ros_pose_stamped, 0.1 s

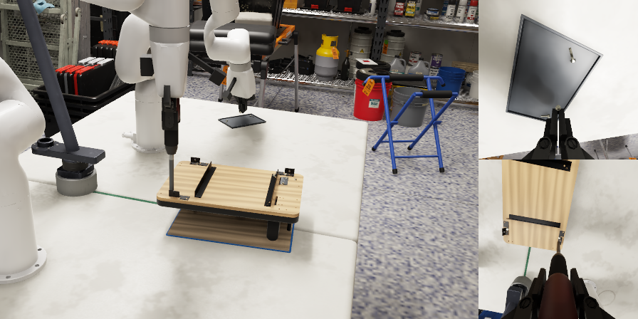R 307 -117 278, 2 1 -100, 26 -97 -1, 34. L 257 697 51, 6 20 -98, -95 31 0, 2. Camera 670 -1010 610, -22 89 -40, 96 26 5
right_pose: {position: {x: 0.3070, y: -0.1169, z: 0.2785}, orientation: {x: -0.991, y: -0.131, z: -0.008, w: 0.004}}
right_gripper: {position: 0.0340}
left_pose: {position: {x: 0.2568, y: 0.6968, z: 0.0509}, orientation: {x: -0.582, y: 0.806, z: 0.064, w: 0.085}}
left_gripper: {position: 0.0017}

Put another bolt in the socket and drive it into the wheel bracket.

right_pose: {position: {x: 0.3065, y: -0.1174, z: 0.2766}, orientation: {x: -0.991, y: -0.131, z: -0.005, w: 0.003}}
right_gripper: {position: 0.0000}
left_gripper: {position: 0.0000}
